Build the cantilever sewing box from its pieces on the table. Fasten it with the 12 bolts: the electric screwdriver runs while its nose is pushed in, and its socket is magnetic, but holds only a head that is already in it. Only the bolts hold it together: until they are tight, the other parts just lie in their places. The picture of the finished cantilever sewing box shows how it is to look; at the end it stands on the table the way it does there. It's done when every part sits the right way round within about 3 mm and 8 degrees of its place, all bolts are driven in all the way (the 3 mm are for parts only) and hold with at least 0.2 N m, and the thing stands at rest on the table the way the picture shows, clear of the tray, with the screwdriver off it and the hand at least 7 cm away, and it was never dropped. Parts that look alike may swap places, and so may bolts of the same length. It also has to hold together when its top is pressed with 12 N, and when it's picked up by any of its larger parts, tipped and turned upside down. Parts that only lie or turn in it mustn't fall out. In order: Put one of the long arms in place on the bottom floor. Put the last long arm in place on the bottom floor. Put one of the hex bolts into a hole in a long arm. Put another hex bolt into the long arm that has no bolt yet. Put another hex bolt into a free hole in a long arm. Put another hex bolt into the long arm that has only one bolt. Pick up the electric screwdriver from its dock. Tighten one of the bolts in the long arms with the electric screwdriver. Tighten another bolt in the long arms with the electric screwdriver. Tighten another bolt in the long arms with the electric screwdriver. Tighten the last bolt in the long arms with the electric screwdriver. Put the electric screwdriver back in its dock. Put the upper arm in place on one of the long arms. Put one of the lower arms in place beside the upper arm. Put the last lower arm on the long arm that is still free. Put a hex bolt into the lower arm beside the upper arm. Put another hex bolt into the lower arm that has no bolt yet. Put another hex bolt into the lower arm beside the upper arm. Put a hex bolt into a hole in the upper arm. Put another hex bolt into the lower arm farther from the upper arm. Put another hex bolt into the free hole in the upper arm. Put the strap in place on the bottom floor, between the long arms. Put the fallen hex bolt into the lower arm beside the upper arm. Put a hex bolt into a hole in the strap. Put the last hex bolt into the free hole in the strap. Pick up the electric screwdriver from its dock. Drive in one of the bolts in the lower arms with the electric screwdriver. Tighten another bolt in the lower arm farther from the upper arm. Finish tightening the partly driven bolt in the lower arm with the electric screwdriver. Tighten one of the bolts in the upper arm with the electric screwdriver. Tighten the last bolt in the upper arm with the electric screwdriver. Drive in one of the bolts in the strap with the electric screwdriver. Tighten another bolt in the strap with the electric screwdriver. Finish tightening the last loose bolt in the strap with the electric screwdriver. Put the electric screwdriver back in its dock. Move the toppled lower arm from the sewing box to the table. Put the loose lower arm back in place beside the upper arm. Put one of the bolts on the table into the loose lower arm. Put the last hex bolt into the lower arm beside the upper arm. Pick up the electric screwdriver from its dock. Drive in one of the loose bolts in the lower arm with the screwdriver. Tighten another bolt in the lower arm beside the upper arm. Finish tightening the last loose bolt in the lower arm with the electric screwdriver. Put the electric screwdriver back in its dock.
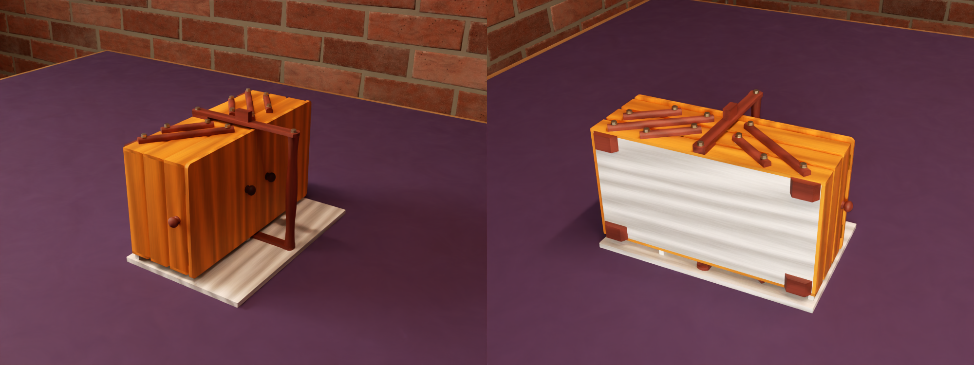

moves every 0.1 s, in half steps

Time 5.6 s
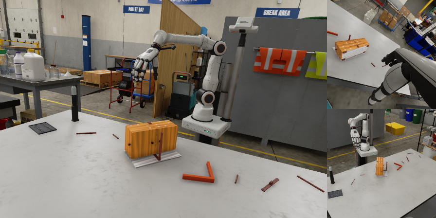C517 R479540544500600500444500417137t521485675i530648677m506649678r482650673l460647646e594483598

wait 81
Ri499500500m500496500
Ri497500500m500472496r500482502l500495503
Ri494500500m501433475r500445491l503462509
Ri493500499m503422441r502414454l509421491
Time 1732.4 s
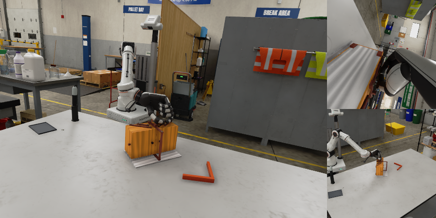C517 R512582469547543423585500552000t524553654i526581657m509562605r486557593l470555584e438500588

R496494507
R496492507
R497492505505500503500
R499490502516500510500
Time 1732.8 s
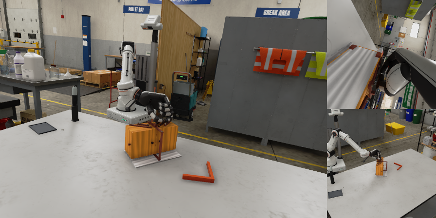C517 R511581470547544423585500552000t524553654i526581657m509562605r486557594l470555584e438499589

R503486497523500514500
R503486495527500517500
R503488495528500518500
R503488495528500518500
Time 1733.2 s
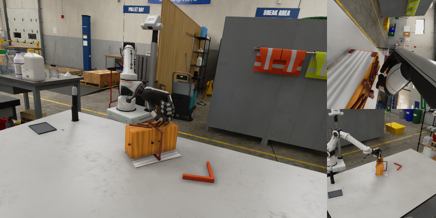C517 R511580470541561433585500552000t524553654i526581657m509562605r486557594l470555584e439501586

R503488495528500518500
R503488495527502515500
R503490495527502515500
R503490495527500517500
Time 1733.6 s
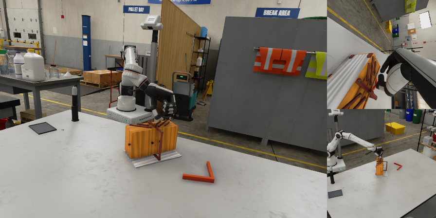C517 R512579469532579448585500552000t524553654i526581657m509562605r486557594l470555584e442506579

R503490495527500517500
R503490495529500516500
R503492495529500516500
R506494493527502517500
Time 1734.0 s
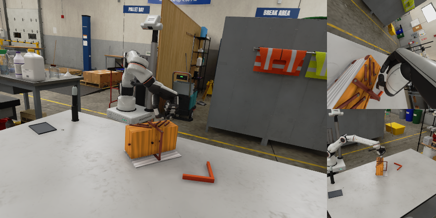C517 R512577468519593469585500553000t524553654i526581657m509562605r486557594l470555584e447518566

R505494497523502514500
R502498501513500507500
hold
hold
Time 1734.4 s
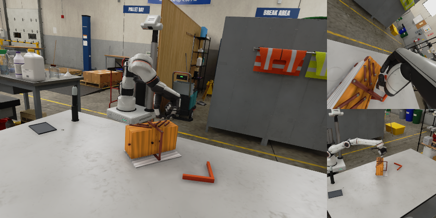C517 R512577468513597478585501552000t524553654i526581657m509562605r486557594l470555585e450530558

hold
hold
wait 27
R499496502
R491490504499498502500
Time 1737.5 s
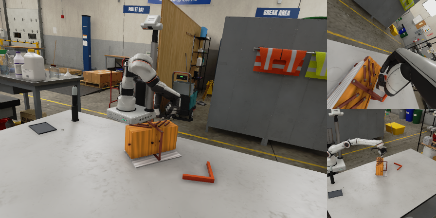C517 R512577468513597478585500553000t524553654i526581657m509562605r486557594l470555585e450530558

R480482507499496504500
R465482509498496506500
R452488510499492510500
R436494515499490512500
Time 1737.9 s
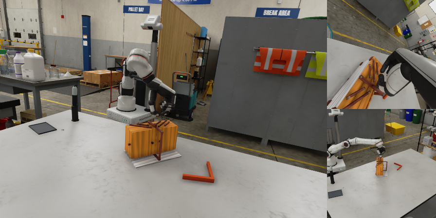C517 R505574469509597478583505556000t524553654i526581657m509562605r486557594l470555585e449529558

R425500518498488514500
R413502523498486514500
R409508526500484516500
R404512527502484517500
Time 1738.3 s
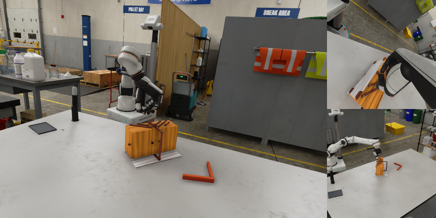C517 R486575473502597477575514564000t524553654i526581657m509562605r486557594l470555585e443521563

R404514527502484515500
R406518529503482513500
R407520532505482514500
R410524530507484512500
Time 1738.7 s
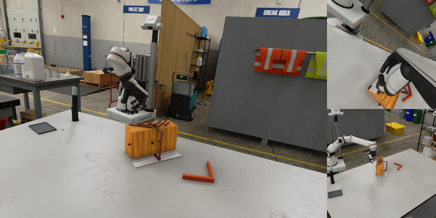C517 R465579478495597478565520574000t524553654i526581657m509562605r486557594l470555585e438515567

R411528526507482512500
R411528526506482510500
R410530530508484510500
R410530530508484508500
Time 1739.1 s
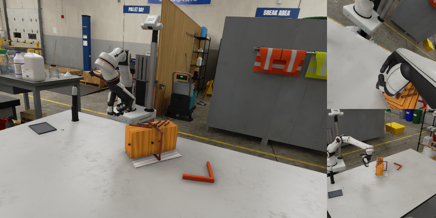C517 R442587485491598482551520583000t524553654i526581657m509562605r486557594l470555585e433513569

R411532526508484508500
R409534524508484508500
R410536522508484508500
R411536525508484508500
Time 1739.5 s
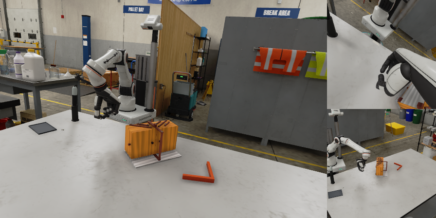C517 R422595490489598486540518590000t524553654i526581657m509562605r486557594l470555585e427513569

R412536527508484508500
R413536525508484508500
R412536523509484506500
R412534521509486506500
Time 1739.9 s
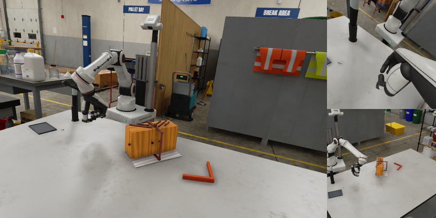C517 R403603495486599491528513595000t524553654i526581657m509562605r486557594l470555585e422514568

R410534520510486509500
R408534520510484511500
R408532522508484510500
R416530522508486508500
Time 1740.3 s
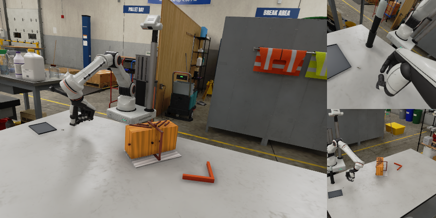C517 R382611500482598496516507598000t524553654i526581657m509562605r486557594l470555585e416518566

R424526522508488508500
R436524516508490508500
R447522513506490508500
R465524509502492507500
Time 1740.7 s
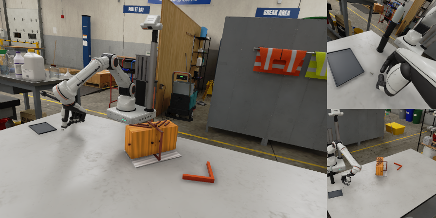C517 R369616504478597500508501600000t524553654i526581657m509562605r486557594l470555585e412521564

R482526506
R494518500
R498506499499500502500
hold
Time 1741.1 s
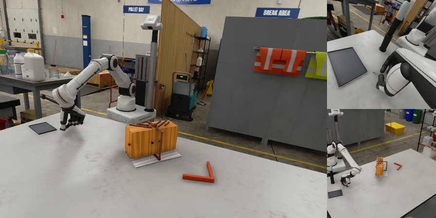C517 R367620504476597500507501600000t524553654i526581657m509562605r486557594l470555585e411523563

hold
hold
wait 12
R489500503506504500500
R477504502513510499500
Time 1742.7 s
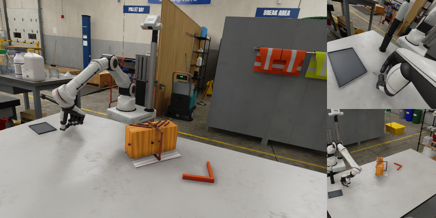C517 R367620504476597502508500600000t524553654i526581657m509562605r486557594l470555585e411524562

R475510500515512500500
R480514499511510499500
R487514501506506500500
R495510503
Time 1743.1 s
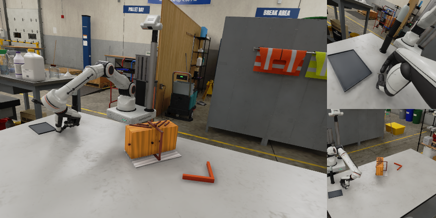C517 R362622504478597512515491598000t524553654i526581657m509562605r486557594l470555585e407534556

R501504502
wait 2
R499500502t500500501
hold
Rt500501501i500498500
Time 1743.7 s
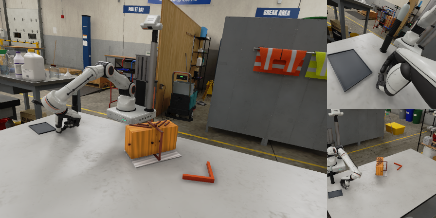C517 R363623504477597512515491598000t525553654i526581657m509562605r486557594l470555585e407534556

Rt500504500i501495500
hold
Rt500504500i501495500
Rt500499500i500499499
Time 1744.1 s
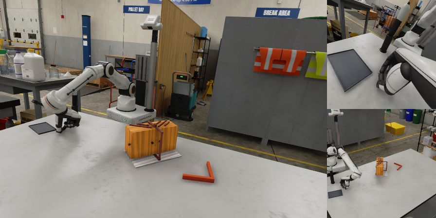C517 R362623504477597512515491598000t525556655i527577657m509562605r486557594l470555585e407534556

R499496504t500500499i500499499m500500498r500500498l500500499
R499492502m500500497r500500497l500501498
R499488502m500500497l500501497
R499486502t500501500i500499500m500500497r500501498
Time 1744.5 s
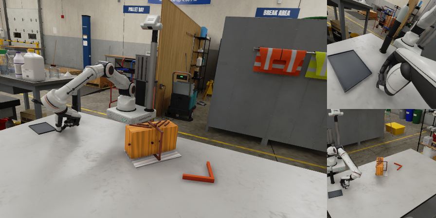C517 R362621504477597512515491598000t525555654i527577657m509562602r486557591l470556582e407534557

R499486502
R499486502
Rr500500499
Rl500500499
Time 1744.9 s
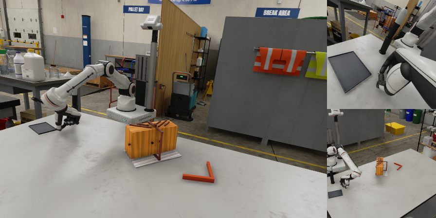C517 R362620504477597512515491598000t525555655i527576657m509562601r486558590l470556581e407533557

hold
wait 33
R504490501
R508476500
R520466495496500499500
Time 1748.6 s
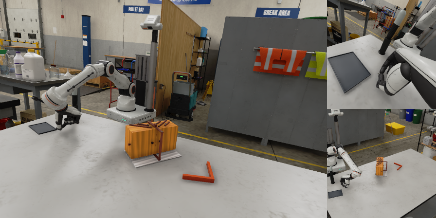C517 R363617504477597512515491598000t525555655i527576657m509562601r486558589l470556581e408532557

R539468485494500498500
R555472479494502498500
R569472474492504498500
R577470474489506495500
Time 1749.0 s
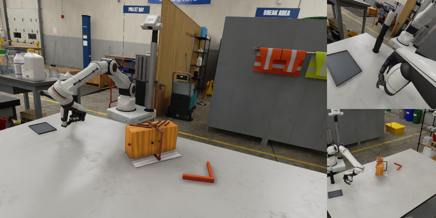C517 R375611499478597507516496599000t525555655i527576657m509562601r486558589l470556581e412529558

R585466474487506495500
R590464478487508495500
R594464481487510495500
R596462481487512493500
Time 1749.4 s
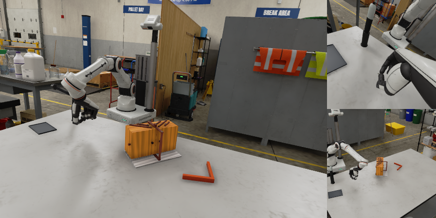C517 R395604493481598499522506597000t525555655i527576657m509562601r486558589l470556581e420524560

R595462483486514490500
R593462485486516490500
R590462488488516489500
R590464488489516487500
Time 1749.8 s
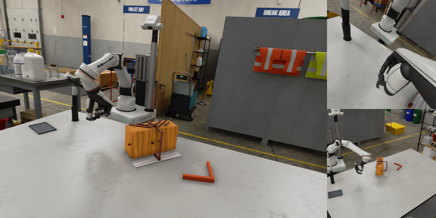C517 R416595488486599491533513593000t525555655i527576657m509562601r486558589l470556581e426519563

R590462488487518486500
R594462489489518485500
R596462490490518483500
R596466490490518483500
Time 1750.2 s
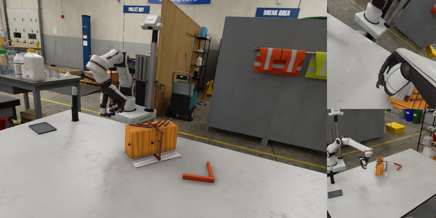C517 R438588485494599484547517587000t525555655i527576657m509562601r486558589l470556581e430515567

R593466491490516483500
R596468490492516482500
R594468487493514480500
R593468485493514480500
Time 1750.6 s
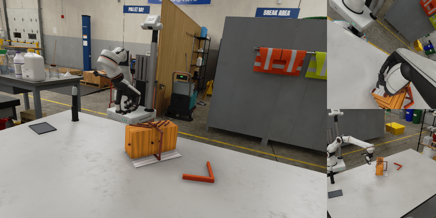C517 R459581482504598479559515579000t525555655i527576657m509562601r486558589l470556581e434513569

R595468485493512480500
R597472484493510480500
R597478484493508478500
R597482486493506478500
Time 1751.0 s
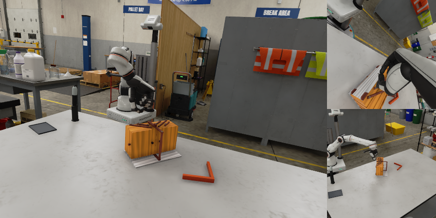C517 R481575478515595474567509574000t525555655i527576657m509562601r486558589l470556581e439514568

R598488490493506480500
R595494492492504482500
R588498494492500482500
R576502495494500484500
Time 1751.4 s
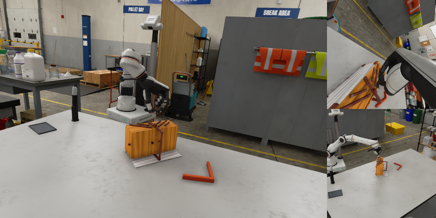C517 R502574475527592470570503572000t525555655i527576657m509562601r486558589l470556581e444515568

R567504497495500486500
R554510499494498490500
R537518499496498493500
R521520499497498495500
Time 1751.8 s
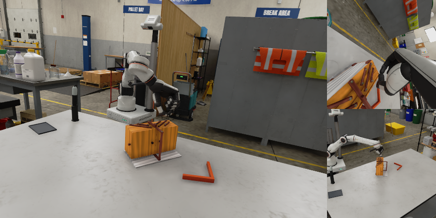C517 R515576474533589468569500572000t525555655i527576657m509562601r486558589l470556581e447517567

R508518502
R499510502
R498502501
hold
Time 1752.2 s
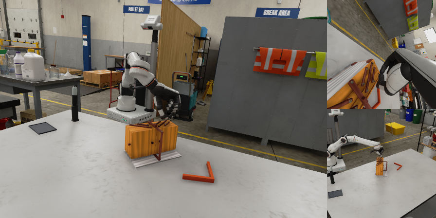C517 R516579474534588468569500573000t525555655i527576657m509562601r486558589l470556581e447517567

hold
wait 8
R500500506
R502502517
R504506526
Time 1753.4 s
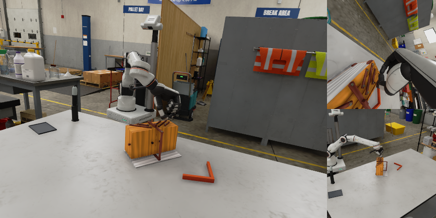C517 R517580476534588467569500573000t525555655i527576657m509562601r486558589l470556581e447516568

R504508524
R502510517
R499508510
R498504506
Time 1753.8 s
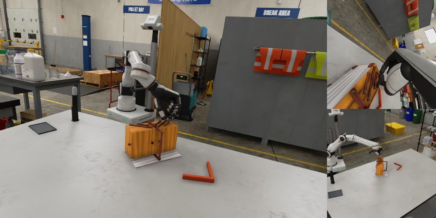C517 R517582479534588467569500573000t525555655i527576657m509562601r486558589l470556581e447513571

hold
hold
R499498502
hold
hold
hold
hold
R499498502
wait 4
R499498502
R501500502
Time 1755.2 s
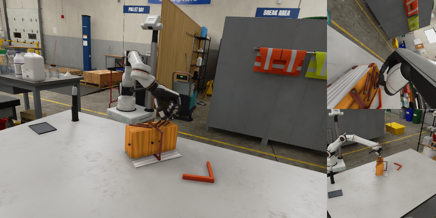C517 R517582479534588467569500573000t525555655i527576657m509562601r486558589l470556581e447513571

R501502502
R499502502498500499500
R499500502
R501498502
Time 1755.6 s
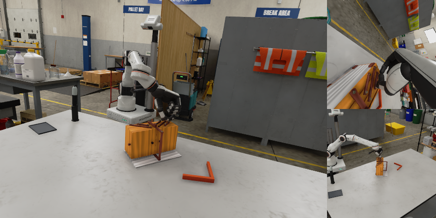C517 R518583479534588467569500572000t525555655i527576657m509562601r486558589l470556581e447513571

hold
R499498502499500498500
R498498501495500495500
R495498503492500492500
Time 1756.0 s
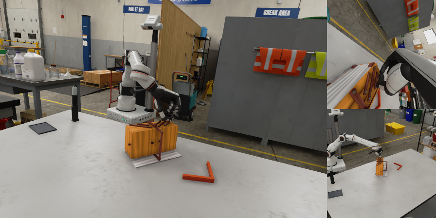C517 R518583479536587465569500573000t525555655i526576657m509562601r486558589l470556581e447512572

R495498505490500489500
R497498505488500489500
R497498505488500489500
R498498506488500489500i500499499
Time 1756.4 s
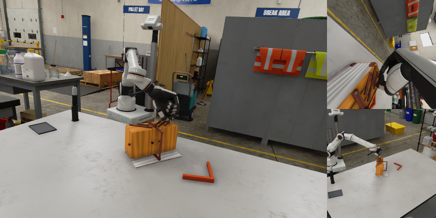C517 R517583479544579458569500572000t525555655i526576657m509562601r486558589l470556581e444508576

R497498505489500487500
R497498505489500487500
R495498505488500489500
R497498505488500489500
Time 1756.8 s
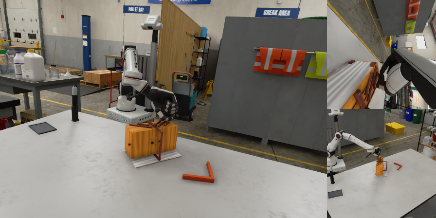C517 R517582479551571451569500572000t525555655i526576656m509562601r486558589l470556581e442505580

R497500505488500489500
R497500503488500489500
R497500505489500487500
R495500505489500487500
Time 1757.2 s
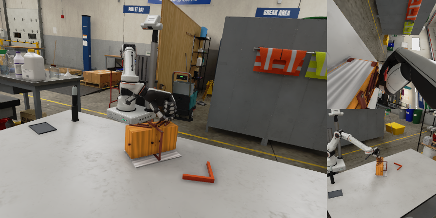C517 R517582480556562446569500572000t525555655i526576656m509562601r486558589l470556581e440503583

R495500505488500489500
R497500505487498488500
R497500503490498489500
hold
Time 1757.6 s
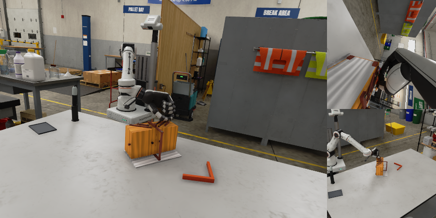C517 R517582480562552441569500572000t525555655i526576656m509562601r486558589l470556581e439502584

hold
hold
hold
hold
